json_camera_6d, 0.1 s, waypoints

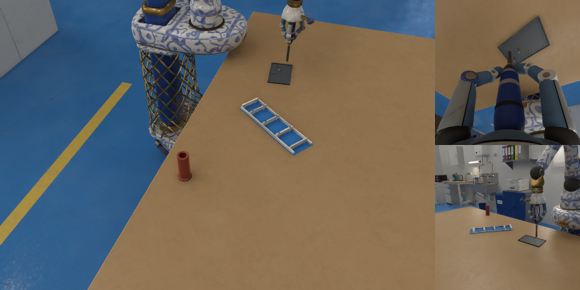R 302 -451 1718, 1 67 74, -98 16 -13, 20, tips 0 -17 146, 22 10 146, -10 8 145. Base. Camera 1056, -1 -71 -71
{"arm": {"position": [0.302, -0.451, 1.718], "rotation": [0.207, 0.724, -0.658, -0.978, 0.158, -0.134], "gripper": 0.020, "thumb": [0.000, -0.017, 0.146], "index": [0.022, 0.010, 0.146], "middle": [-0.010, 0.008, 0.145]}, "base": [0.000, 0.000, 0.000]}

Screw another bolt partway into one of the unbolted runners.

{"arm": {"position": [0.301, -0.451, 1.717], "rotation": [0.206, 0.724, -0.659, -0.978, 0.158, -0.133], "gripper": 0.021, "thumb": [0.001, 0.010, 0.128], "index": [-0.017, -0.010, 0.117], "middle": [0.024, -0.010, 0.114]}, "base": [0.000, 0.000, 0.000]}
